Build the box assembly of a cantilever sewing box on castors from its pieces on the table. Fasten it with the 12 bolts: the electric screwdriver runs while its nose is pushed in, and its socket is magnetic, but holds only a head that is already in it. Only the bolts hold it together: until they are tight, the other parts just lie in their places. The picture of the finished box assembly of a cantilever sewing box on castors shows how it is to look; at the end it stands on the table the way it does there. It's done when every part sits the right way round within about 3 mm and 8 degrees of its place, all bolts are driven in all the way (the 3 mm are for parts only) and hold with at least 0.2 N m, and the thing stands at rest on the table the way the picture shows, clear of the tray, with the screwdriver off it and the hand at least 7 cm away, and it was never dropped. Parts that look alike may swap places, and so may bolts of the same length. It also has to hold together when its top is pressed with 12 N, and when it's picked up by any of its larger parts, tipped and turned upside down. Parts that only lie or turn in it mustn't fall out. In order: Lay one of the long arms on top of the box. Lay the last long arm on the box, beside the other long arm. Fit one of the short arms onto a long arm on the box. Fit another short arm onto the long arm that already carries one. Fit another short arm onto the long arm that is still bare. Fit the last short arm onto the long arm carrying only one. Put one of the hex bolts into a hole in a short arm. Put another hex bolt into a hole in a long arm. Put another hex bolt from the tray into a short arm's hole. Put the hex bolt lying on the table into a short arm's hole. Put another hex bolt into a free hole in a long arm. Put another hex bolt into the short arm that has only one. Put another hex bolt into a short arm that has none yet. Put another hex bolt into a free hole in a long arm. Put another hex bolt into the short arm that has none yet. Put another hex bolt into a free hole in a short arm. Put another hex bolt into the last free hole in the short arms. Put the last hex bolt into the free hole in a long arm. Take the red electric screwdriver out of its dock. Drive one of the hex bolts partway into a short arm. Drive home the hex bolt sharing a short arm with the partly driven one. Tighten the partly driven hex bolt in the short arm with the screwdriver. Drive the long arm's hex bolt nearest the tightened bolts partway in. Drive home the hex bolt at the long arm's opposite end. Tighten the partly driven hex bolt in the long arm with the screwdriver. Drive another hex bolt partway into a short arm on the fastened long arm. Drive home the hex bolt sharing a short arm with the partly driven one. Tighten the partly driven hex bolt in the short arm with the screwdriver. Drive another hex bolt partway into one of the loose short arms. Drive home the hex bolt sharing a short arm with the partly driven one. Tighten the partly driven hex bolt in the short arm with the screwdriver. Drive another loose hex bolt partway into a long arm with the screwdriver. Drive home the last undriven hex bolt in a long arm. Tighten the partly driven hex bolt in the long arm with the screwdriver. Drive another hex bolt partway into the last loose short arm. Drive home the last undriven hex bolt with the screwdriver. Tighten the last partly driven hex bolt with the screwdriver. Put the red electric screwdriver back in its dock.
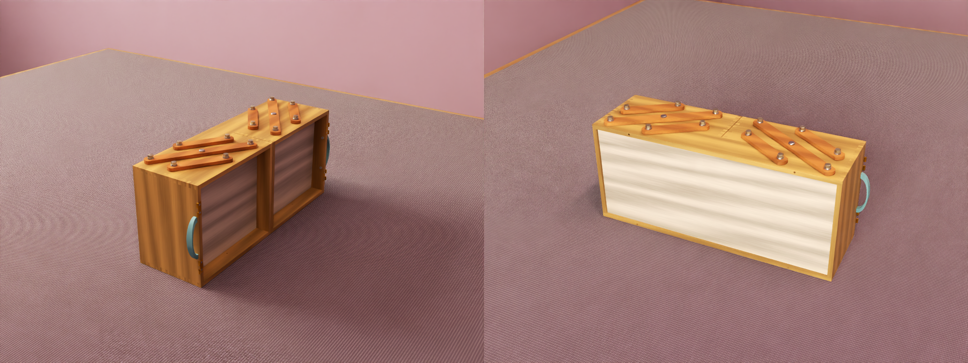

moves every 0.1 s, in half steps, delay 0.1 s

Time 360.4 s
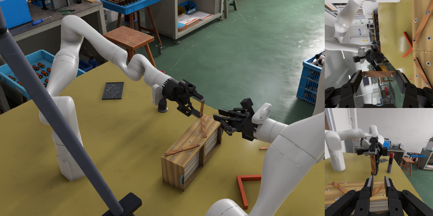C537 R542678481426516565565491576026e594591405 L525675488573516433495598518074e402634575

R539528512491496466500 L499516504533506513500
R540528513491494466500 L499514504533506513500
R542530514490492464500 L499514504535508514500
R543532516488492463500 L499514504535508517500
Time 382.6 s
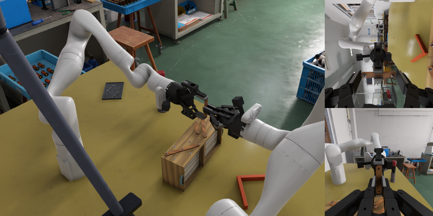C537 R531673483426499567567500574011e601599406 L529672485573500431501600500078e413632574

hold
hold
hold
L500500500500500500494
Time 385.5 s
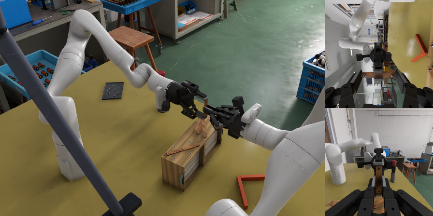C537 R531673483426499567567500574017e601599406 L529672485573500431501600500074e413632574

hold
R504500495 L498500503
R511502488 L494500505
R525504474497500498500 L492504511506500502500
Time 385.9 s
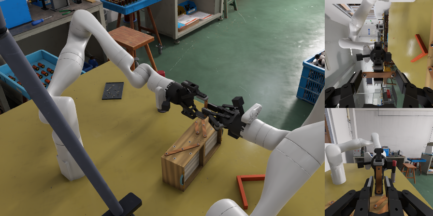C537 R531673482426499567567500574026e602598406 L528672485573500431501600500074e413632575

R539506459495500494500 L490506513512500504500
R554512443493498490500 L493508515518502506500
R562520432488498486500 L499508514524502508500
R570526425483500482500 L504512511532504511500
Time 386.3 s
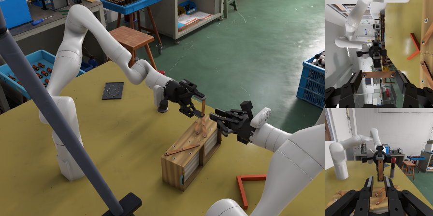C537 R539674474426505567567499574026e602595399 L527673488573507431498600508074e411624572

R572526422483498479500 L507514508536504512500
R575528419483498479500 L510516507536504512500
R575528419483498479500 L510516507534504511500
R571526421483498479500 L510516510533506513500
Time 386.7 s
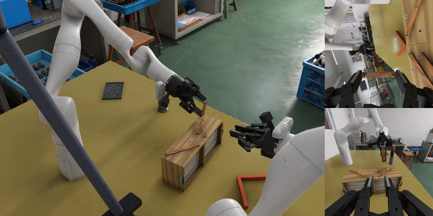C537 R554679458428522566567499574026e598586387 L528676490569528434491595531074e415603560

R567524423483498479500 L510516510535506514500
R567524423483498479500 L508516509535508514500
R572526419481498478500 L508514509535508514500
R574528416481498478500 L506514509533510515500
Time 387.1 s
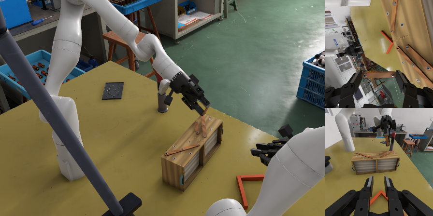C537 R568684442432540562567498574026e594580379 L530680492563549440485584553074e423586545

R573528415481498478500 L507514508533510515500
R572526416480498480500 L508514509533510515500
R572524419481498478500 L507514508533510515500
R573526417481498478500 L506514509532512517500
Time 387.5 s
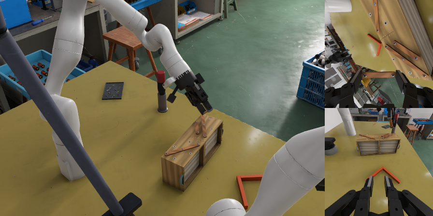C537 R583690424439557555566498575026e590577374 L531683493553568450482567572074e432575528

R574528416481498478500 L507516510531514519500
R574528416481498478500 L508514509531514519500
R576528414481498478500 L507514508531514519500
R577526415480498480500 L507514508531514519500
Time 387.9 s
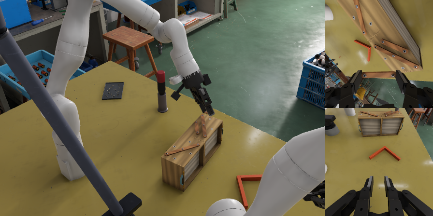C537 R598695407449572547565497576026e589576371 L533686495539584462482548586074e441571514

R579526417480498480500 L506514509530514520500
R577526415481498478500 L506514509527516521500
R575526411481498478500 L506516509527516521500
R574526410481498478500 L506518509526516522500
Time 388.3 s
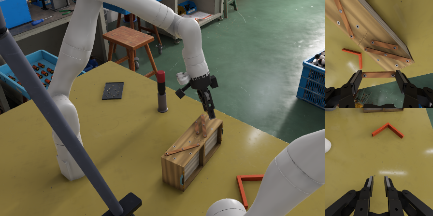C537 R614700389460584536564498577026e591577369 L534688497524594477487527595074e450571504

R572524412480498480500 L508518506527516523500
R570522418482498481500 L507520508524514521500
R571522421482498481500 L504524505519512517500
R569526419481500478500 L501528506513510513500
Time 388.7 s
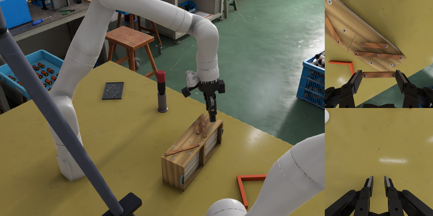C537 R629705371472593525563498578026e594579367 L536691499508599492495508600074e461575497

R570526418481498478500 L502532501508506509500
R572526416481498478500 L502526501
R571528421480498480500 L500518500502502501500
R567528425482500481500 L500508500
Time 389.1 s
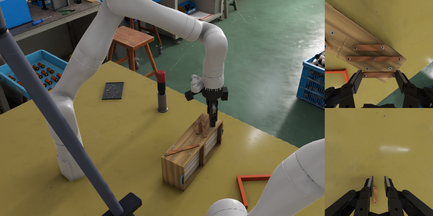C537 R643710354485598512562499579026e598582365 L536697499501600499500501600074e468579495

R561530436485500483500
R546534452488500486500
R530536470493498490500
R514530485
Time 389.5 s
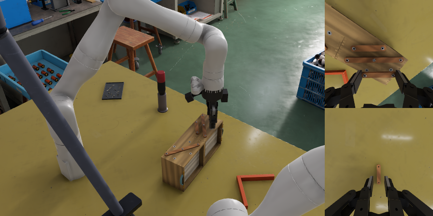C537 R655717341497600502562501579026e603587364 L536698499501600499500501600074e468579495

R504522495497500498500
hold
R500504503
hold
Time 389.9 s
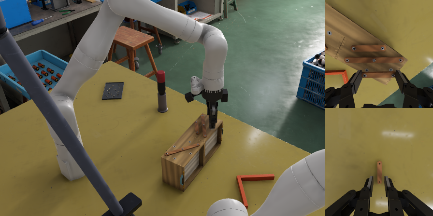C537 R657721339499600500561501579026e605589364 L536698499501600499500501600074e468579495

hold
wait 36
R500502500
R500506500
R502514501
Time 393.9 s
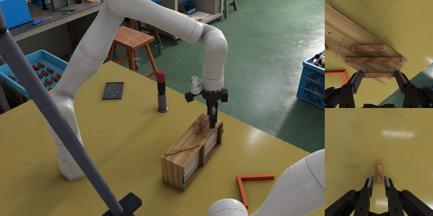C537 R657721339499600499561501579026e605589364 L536698499501600499500501600074e468579495

R503522500
R503528500
R503528500
R500526503501500498494
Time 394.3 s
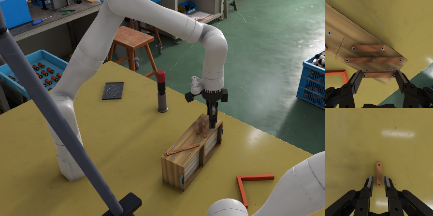C537 R658726339499600499561501579026e607591363 L536698499501600499500501600074e468579495

R500518500
R497512500500500500500
R502504501500500500505
R502502501500500500514
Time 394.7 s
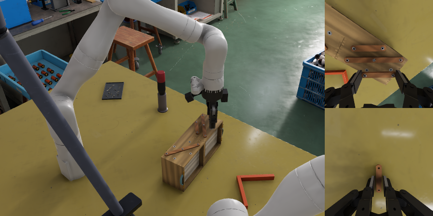C537 R658730339499600500561500579020e609593363 L536698499501600499500501600074e468579495

hold
R501500498500500500479
hold
R500500500
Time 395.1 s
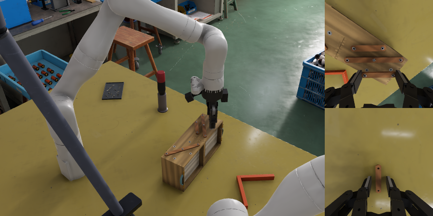C537 R658730339499600500561501579034e609594363 L536698499501600499500501600074e468579495

hold
R500500500500500500494
hold
hold
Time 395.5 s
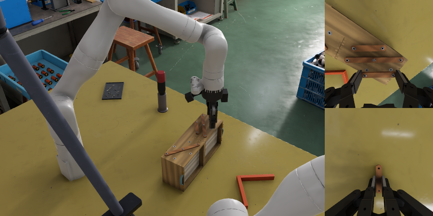C537 R658730339499600500561501579012e609594363 L536698499501600499500501600074e468579495

hold
R500500500500500500496
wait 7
L500504500
L500506500
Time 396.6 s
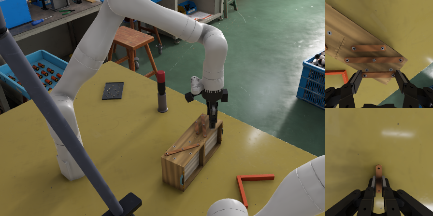C537 R658730339499600500561501579012e609594363 L536698499501600499500501600074e468579495

L499510502
L499508502
L500508500
L500508500
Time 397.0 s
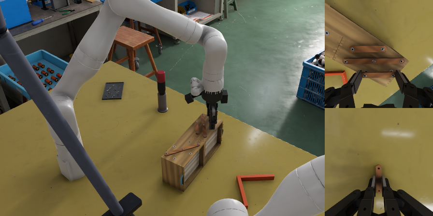C537 R658730339499600500561501579012e609594363 L536700499501600499500501600074e469579495

L500508500
L500508500
L500506500
L500506500
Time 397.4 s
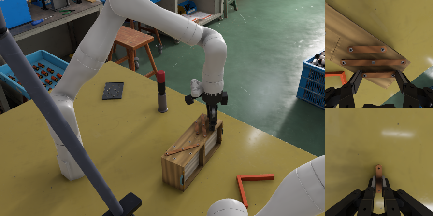C537 R658730339499600500561501579012e609594363 L536701500501600499500501600074e469580496

L499506502
hold
hold
hold
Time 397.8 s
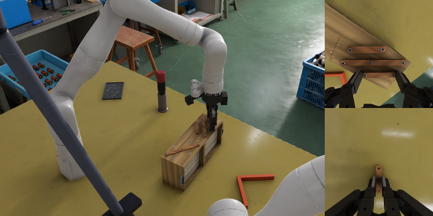C537 R658730339499600500561501579012e609594363 L536702500501600499501501600074e469580496

hold
L499506502
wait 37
L500504500
R500496500 L500502500502500501514
R500490500 L500502500502500501507
R496480502 L500500500
R489470512503500502500 L500496500
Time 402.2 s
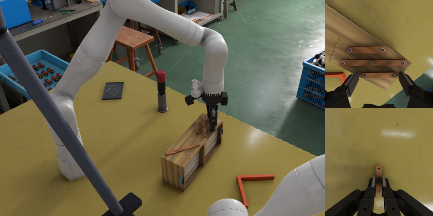C537 R658729339499600500561501579012e609593363 L536702499500600499500501600084e470580496

R479462524505500506500 L500490500501498498500
R466458542509500512500 L501480498
R452460556513500515500 L501470496498494499500
R438466571517502521500 L502456494495488496500
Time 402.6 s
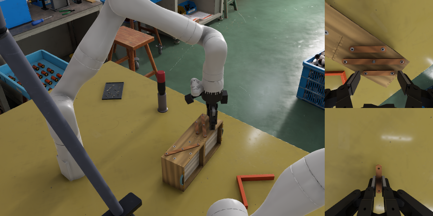C537 R652721345494600505561500579012e605589364 L536699499501600499499501600081e469579495

R433470577519502522500 L502450491492480494500
R432474579519500522500 L501450488490476493500
R435474576519502522500 L502454484487474490500
R431472581520502523500 L501458486483472487500
